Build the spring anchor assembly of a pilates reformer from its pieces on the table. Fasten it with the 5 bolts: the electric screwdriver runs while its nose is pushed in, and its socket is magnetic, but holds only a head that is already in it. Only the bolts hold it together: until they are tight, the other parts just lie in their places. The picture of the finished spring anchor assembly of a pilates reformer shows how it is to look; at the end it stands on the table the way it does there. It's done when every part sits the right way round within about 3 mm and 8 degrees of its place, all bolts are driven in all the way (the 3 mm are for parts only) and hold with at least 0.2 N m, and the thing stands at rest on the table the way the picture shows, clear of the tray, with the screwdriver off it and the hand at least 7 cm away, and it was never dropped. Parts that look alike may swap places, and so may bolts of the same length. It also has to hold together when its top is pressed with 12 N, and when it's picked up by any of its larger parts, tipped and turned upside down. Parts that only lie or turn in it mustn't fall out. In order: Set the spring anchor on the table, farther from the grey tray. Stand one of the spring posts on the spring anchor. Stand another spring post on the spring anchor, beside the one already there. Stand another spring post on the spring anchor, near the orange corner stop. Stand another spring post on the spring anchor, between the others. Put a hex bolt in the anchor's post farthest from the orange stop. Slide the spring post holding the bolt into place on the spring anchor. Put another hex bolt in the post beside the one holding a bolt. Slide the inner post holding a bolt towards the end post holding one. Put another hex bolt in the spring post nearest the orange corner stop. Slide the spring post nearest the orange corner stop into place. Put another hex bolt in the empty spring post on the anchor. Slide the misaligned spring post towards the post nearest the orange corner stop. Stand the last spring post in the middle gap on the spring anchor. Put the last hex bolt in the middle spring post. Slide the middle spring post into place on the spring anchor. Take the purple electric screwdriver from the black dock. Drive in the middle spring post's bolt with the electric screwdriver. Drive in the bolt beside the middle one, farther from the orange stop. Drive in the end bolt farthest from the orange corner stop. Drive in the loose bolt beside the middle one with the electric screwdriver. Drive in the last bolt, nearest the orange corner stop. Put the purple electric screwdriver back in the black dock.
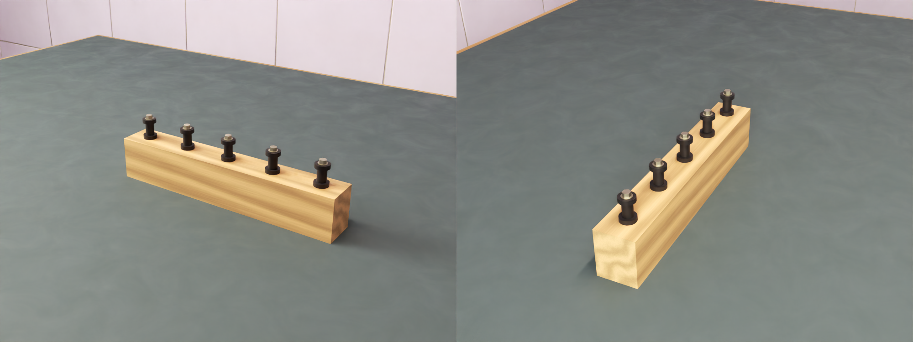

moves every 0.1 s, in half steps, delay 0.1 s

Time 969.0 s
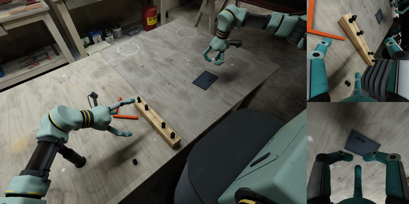C552 R577634423500600500428500431028t500479633i519511632m481511632e636573383 L462630333560565548551424540142t500580647i568461647m432460647e433589234

hold
hold
Lt500499500
Lt500499500
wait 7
Lt500496500i497502500m503502500
L508500494494498500500t500488500i490506500m510506500
L518504487484494501500t500488500i489506500m510506500
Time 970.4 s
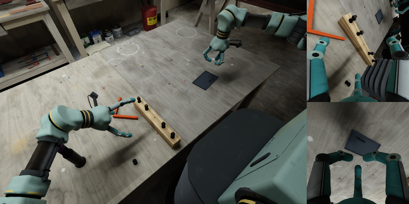C552 R577634423500600500428500431028t500479633i519511632m481511632e636573383 L462630333560565548551424540142t500581647i570459647m430459647e433589234

L537512473464486501500t500490500i490506500m510506500
L555522458444478502500t500493500i490506500m510506500
L574530441428468504500t500495500i490506500m510506500
L586536433416462509500t500495500i490506500m510506500
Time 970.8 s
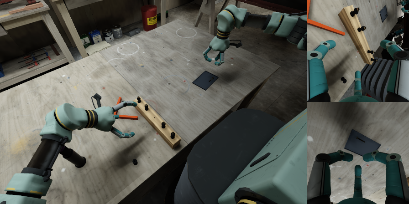C552 R577634423500600500428500431028t500479633i519511632m481511632e636573383 L466632329557571541548431553117t500567647i557467647m443467647e432587234

L594542431412456515500t500494500i490506500m510506500
L596546431411452519500t500493500i490506500m510506500
L594548435413448523500t500492500i490506500m510506500
L590550437417448527500t500491500i490506500m510506500
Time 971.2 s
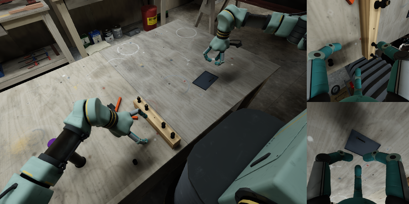C552 R577634423500600500428500431028t500479633i519511632m481511632e636573383 L481640317544589513534470589090t500559647i543475647m456475647e432583245

L580554445429454528500t500491500i490506500m510506500
L568558454441462526500t500491500i489506500m511506500
L547554466459472519500t500490500i489506500m511506500
L529544479t500488500i489506500m511506500
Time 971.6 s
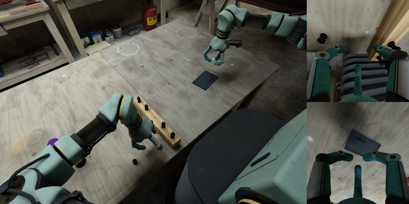C552 R577634423500600500428500431028t500479633i519511632m481511632e636573383 L491648309532594489515506599068t500549647i533481647m467481647e435584256

L514530488488492506500t500488500i489506500m511506500
Lt500487500i495503500m505503500
Lt500487500i495503500m505503500
L500500498t500488500
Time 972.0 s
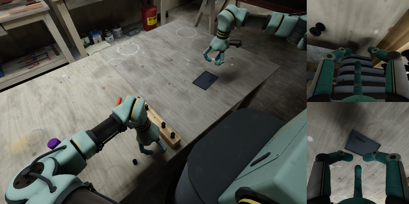C552 R577634423500600500428500431028t500479633i519511632m481511632e636573383 L495654306528594481507517598040t500534647i521488647m478487647e437587261

Lt500497499i494504498m507504498
Lt500495497i490506495m510506495
Lt500497500i501500500m499500500
Li503498501m496498501
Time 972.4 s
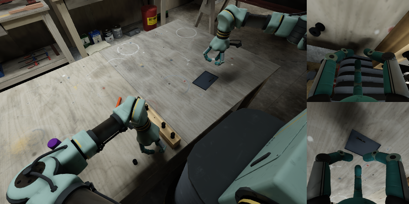C552 R577634423500600500428500431028t500479633i519511632m481511632e636573383 L495654306528594481507518598025t500525646i516491645m484491645e437587261

hold
hold
hold
hold
hold
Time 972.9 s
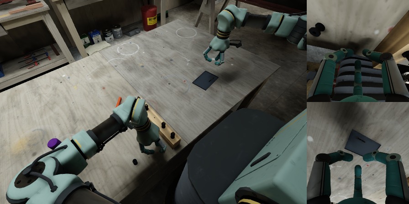C552 R577634423500600500428500431028t500479633i519511632m481511632e636573383 L495654306528594481507517598027t500522647i518489646m481489646e437587261

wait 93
L494498496500496502500
L486498492502494506500
L469498483504486514500
L453498470507478522500
L435496460511470530500
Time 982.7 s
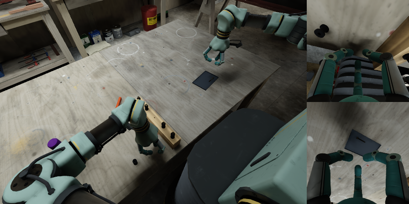C552 R577634423500600500428500431028t500479633i519511632m481511632e636573383 L492654306525595483503517599027t500522647i518489646m481489646e437587260

L424496453513464534500
L420496451515464534500
L424500453515464532500
L437508460513470528500m501501501
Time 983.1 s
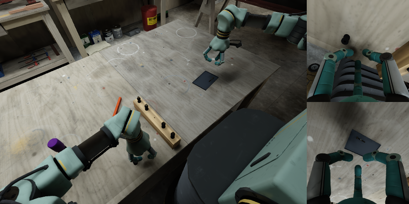C552 R577634423500600500428500431028t500479633i519511632m481511632e636573383 L480654299511599493483509598027t500522647i518489646m481489646e433584249

L453518470511478520500
L469530481506486514500
L482536489m501500500
L490534494
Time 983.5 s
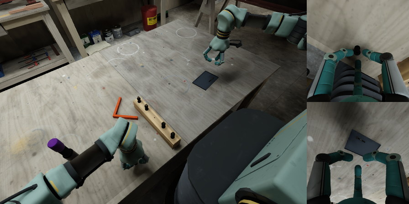C552 R577634423500600500428500431028t500479633i519511632m481511632e636573383 L472658295501600500471501596027t500522647i518489646m482490647e432584240

L496524498
L500514498
L502506498
hold
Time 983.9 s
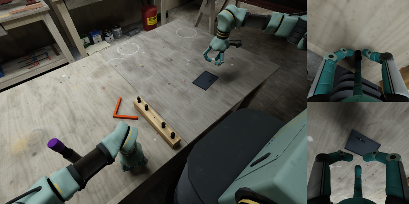C552 R577634423500600500428500431028t500479633i519511632m481511632e636573383 L472661295500600500470500595027t500522647i518489646m482489647e432586240

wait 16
Lt500498500i500500501m502501500
Lt500494500i497502501m505503500
hold
Lt500494500i495503500m505503500
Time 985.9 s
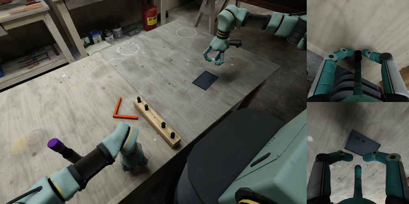C552 R577634423500600500428500431028t500479633i519511632m481511632e636573383 L472662295500600500470500595024t500520647i518489647m483490647e432586240

Lt500494500i494503500m505503500
Lt500494500i495503500m505503500
Lt500494499i495503499m506503499
Li494503499m506504499
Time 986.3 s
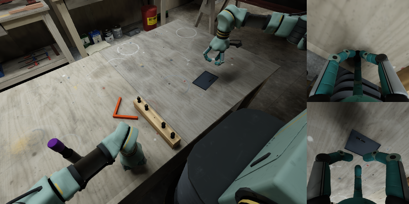C552 R577634423500600500428500431028t500479633i519511632m481511632e636573383 L472662295500600500470500595010t500512647i513493647m489494647e432586240

Lt500497498i495503497m505503497
Lt500495497i492505495m507504495
hold
Li493504496
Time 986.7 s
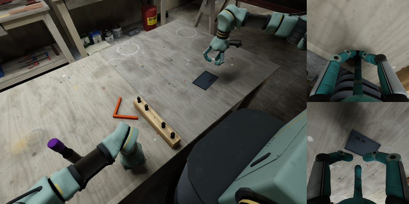C552 R577634423500600500428500431028t500479633i519511632m481511632e636573383 L472662295500600500470500595007t500511647i511494647m491495647e432586240

hold
hold
hold
Lm506503497
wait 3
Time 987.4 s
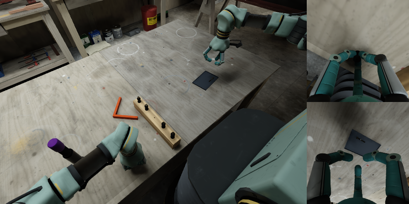C552 R577634423500600500428500431028t500479633i519511632m481511632e636573383 L472662295500600500470500595007t500510646i511494647m491495647e432586240

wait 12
L500494498m506502497
L500488498
L502470496
L504450496
L506424500m506503497
L510404510
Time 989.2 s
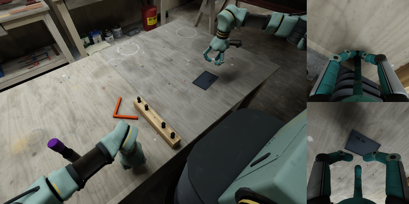C552 R577634423500600500428500431028t500479633i519511632m481511632e636573383 L472657295500600500470500595007t500510646i511494647m491494647e432583239

L519402527
L530412551
L543434579
L556454602
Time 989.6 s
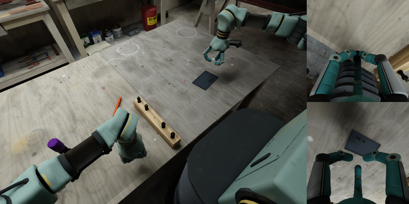C552 R577634423500600500428500431028t500479633i519511632m481511632e636573383 L474645298500600500470500595007t500510646i511494647m491494647e431577244

L564470614
L568478620
L568480620
L568482620
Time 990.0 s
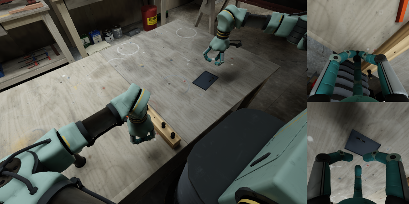C552 R577634423500600500428500431028t500479633i519511632m481511632e636573383 L484639317500600499470500595007t500510646i511494647m491494647e438575268

L564486610i492504496
L557496596
L544510571
L532524545
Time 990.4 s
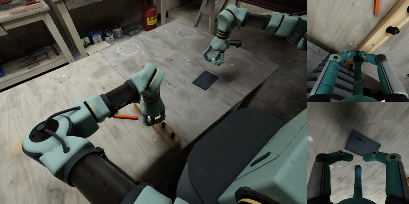C552 R578634423500600500428500431028t500479633i519511632m481511632e636573383 L493637332500600499470501595007t500510646i511493647m491494647e445574281

L517530523
L508526508
L502516502
L500508498
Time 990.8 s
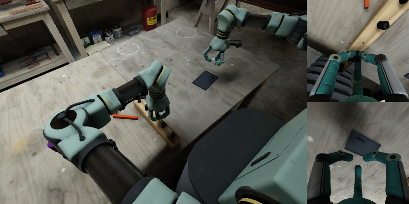C552 R577634423500600500428500431028t500479633i519511632m481511632e636573383 L497642338500600499470500595007t500510646i511493647m491494647e450577287

hold
hold
hold
hold
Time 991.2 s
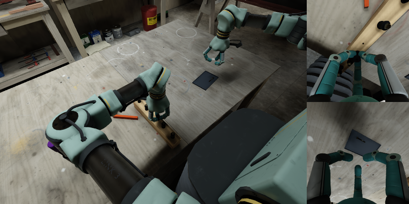C552 R577634423500600500428500431028t500479633i519511632m481511632e636573383 L497642338500600500470500595007t500510646i511493647m491494647e450578287

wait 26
Lm505503498
Li492505496
hold
Lm506503497
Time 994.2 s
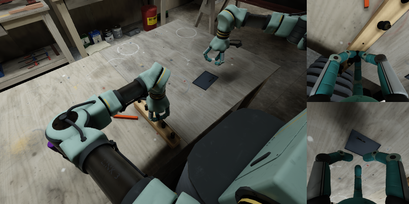C552 R577634423500600500428500431028t500479633i519511632m481511632e636573383 L497642338500600500470500595007t500510646i511494647m490494647e450578287

Li493505496
hold
hold
hold
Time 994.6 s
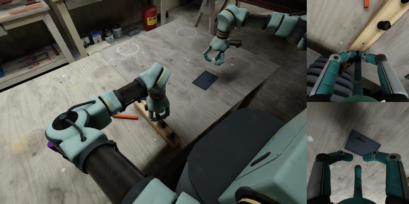C552 R577634423500600500428500431028t500479633i519511632m481511632e636573383 L497642338500600500470500595007t500510646i511494647m490494647e450578287

Li493504496
L500500498
L500504498
L500512498
L502520496
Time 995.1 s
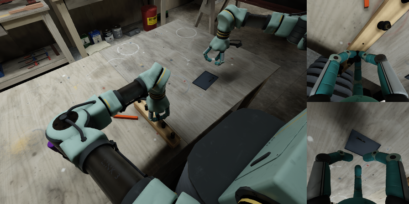C552 R577634423500600500428500431028t500479633i519511632m481511632e636573383 L497643339500600500470500595007t500510646i511494647m490494647e450578287

L502522496
L500520496m507503497
L500514496
hold
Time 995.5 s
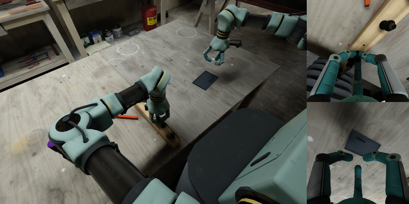C552 R577634423500600500428500431028t500479633i519511632m481511632e636573383 L497646338500600500470500595007t500510646i511494647m490494647e450580287

L500504496
hold
Lm506504496
hold
